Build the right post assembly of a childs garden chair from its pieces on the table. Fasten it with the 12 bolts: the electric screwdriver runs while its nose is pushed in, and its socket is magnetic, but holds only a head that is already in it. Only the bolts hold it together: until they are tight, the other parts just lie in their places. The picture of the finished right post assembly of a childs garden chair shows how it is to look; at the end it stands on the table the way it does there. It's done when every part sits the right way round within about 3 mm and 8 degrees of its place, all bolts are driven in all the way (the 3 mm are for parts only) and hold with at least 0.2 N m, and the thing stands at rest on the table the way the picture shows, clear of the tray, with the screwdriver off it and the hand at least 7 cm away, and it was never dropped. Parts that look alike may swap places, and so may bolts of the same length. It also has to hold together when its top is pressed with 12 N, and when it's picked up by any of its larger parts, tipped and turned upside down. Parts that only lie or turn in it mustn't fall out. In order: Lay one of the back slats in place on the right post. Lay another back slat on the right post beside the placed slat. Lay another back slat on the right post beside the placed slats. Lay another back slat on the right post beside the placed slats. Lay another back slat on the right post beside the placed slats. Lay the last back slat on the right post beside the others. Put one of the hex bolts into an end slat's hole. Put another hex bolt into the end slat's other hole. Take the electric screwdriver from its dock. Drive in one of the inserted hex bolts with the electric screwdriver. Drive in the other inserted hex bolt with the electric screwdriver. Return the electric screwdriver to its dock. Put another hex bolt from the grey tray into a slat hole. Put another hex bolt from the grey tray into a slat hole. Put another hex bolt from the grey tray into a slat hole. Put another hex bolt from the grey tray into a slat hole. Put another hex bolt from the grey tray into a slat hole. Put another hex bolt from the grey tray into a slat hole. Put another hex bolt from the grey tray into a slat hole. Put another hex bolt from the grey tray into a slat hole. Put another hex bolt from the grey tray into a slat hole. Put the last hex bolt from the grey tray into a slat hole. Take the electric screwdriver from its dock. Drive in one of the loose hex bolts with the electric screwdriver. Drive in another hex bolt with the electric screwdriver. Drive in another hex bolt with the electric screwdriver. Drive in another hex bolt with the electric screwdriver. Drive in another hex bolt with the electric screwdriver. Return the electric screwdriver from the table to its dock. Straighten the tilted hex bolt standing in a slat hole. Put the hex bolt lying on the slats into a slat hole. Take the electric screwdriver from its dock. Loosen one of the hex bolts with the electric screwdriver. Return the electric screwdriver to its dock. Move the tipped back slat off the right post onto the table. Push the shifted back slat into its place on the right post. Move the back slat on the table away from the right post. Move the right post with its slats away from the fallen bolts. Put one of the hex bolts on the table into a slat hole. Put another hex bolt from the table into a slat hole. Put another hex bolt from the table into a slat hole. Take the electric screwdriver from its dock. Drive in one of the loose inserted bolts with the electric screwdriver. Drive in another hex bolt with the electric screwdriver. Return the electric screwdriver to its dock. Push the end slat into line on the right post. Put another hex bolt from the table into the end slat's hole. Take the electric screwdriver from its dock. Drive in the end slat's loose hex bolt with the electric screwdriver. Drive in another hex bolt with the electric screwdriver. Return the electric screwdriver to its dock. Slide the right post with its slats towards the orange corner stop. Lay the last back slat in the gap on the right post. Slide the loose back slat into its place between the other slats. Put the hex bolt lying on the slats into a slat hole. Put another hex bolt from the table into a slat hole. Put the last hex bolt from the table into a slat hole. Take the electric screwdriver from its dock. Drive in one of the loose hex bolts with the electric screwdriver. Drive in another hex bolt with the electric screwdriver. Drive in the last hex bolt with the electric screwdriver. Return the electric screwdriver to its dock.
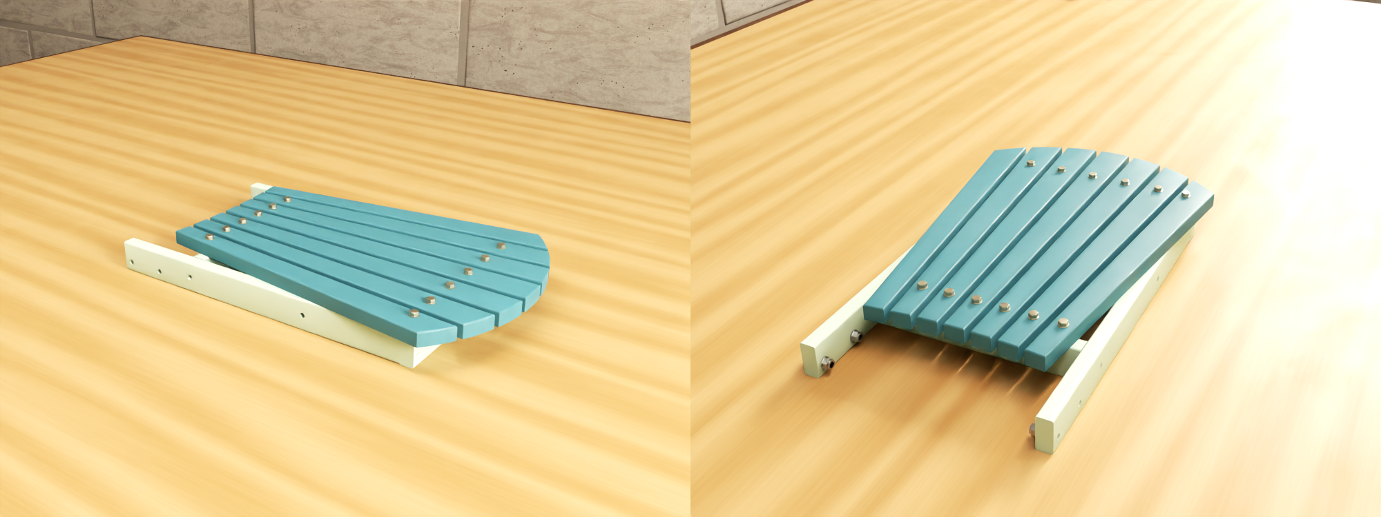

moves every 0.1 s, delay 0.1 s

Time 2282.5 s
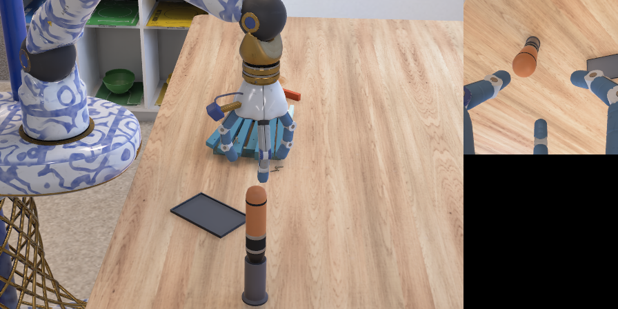C529 R512660531500600500490500599080t500452647i541524647m458524647e446587576

R497501482
R498500489499500500500
hold
R500500499
hold
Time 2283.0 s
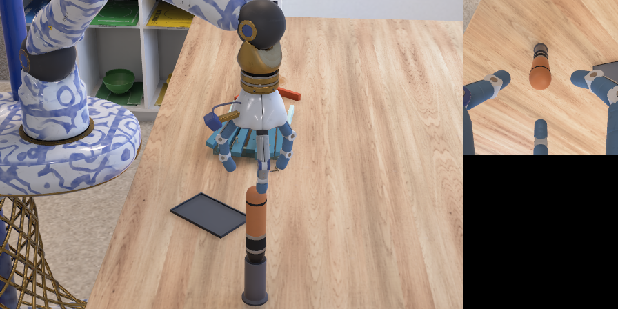C529 R512660526500600500490500599080t500452647i541524647m458524647e447589574

R500500500
hold
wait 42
R500502500500500501500
R500509499502500504500
R500518498503500506500
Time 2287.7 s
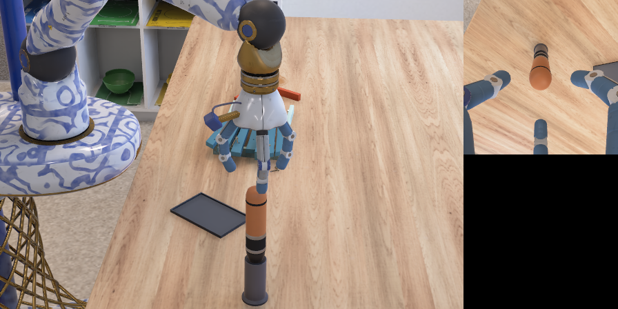C529 R512661526499600500490500599080t500452647i541524647m458524647e448591573

R500526499502500505500
R500530501t500503500i497498500m503498500
R500531501t500505500i496497500m504498500
R500531500500500500500t500508500i493496500m507496500
R500528501t500505500i496498500m504498500
